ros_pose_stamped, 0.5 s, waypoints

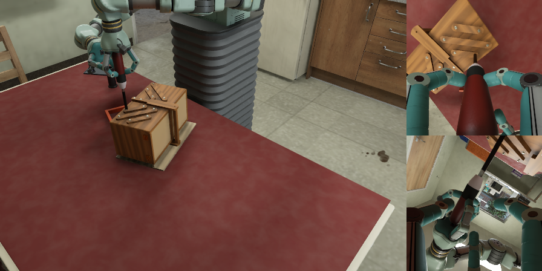R 618 40 328, 17 98 -10, -99 17 0, 70, tips 0 -43 146, 37 21 147, -38 21 147. L 642 114 321, 1 2 -100, 98 18 1, 25, tips 0 22 132, 18 -10 132, -17 -9 132. Base. Camera 1199 1000 835, -58 -54 -61, -67 74 -1
right_pose: {position: {x: 0.6179, y: 0.0398, z: 0.3279}, orientation: {x: -0.480, y: 0.566, z: 0.431, w: 0.513}}
right_gripper: {position: 0.0699}
right_thumb: {thumb_x: 0.0000, thumb_y: -0.0430, thumb_z: 0.1465}
right_index: {index_x: 0.0367, index_y: 0.0213, index_z: 0.1467}
right_middle: {middle_x: -0.0379, middle_y: 0.0213, middle_z: 0.1471}
left_pose: {position: {x: 0.6422, y: 0.1139, z: 0.3215}, orientation: {x: -0.639, y: -0.769, z: -0.012, w: 0.005}}
left_gripper: {position: 0.0253}
left_thumb: {thumb_x: 0.0000, thumb_y: 0.0221, thumb_z: 0.1315}
left_index: {index_x: 0.0183, index_y: -0.0098, index_z: 0.1315}
left_middle: {middle_x: -0.0167, middle_y: -0.0091, middle_z: 0.1315}
base: {forward: 0.0000, left: 0.0000, turn_left: 0.000}

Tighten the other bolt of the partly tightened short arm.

right_pose: {position: {x: 0.6193, y: 0.0439, z: 0.3276}, orientation: {x: -0.483, y: 0.564, z: 0.434, w: 0.511}}
right_thumb: {thumb_x: 0.0000, thumb_y: -0.0428, thumb_z: 0.1468}
right_index: {index_x: 0.0369, index_y: 0.0212, index_z: 0.1465}
right_middle: {middle_x: -0.0374, middle_y: 0.0215, middle_z: 0.1463}
left_pose: {position: {x: 0.6417, y: 0.1105, z: 0.3390}, orientation: {x: -0.636, y: -0.772, z: -0.012, w: 0.005}}
left_gripper: {position: 0.0104}
left_thumb: {thumb_x: 0.0000, thumb_y: 0.0074, thumb_z: 0.1214}
left_index: {index_x: -0.0018, index_y: 0.0038, index_z: 0.1143}
left_middle: {middle_x: -0.0017, middle_y: -0.0001, middle_z: 0.1205}
base: {forward: 0.0000, left: 0.0001, turn_left: 0.000}
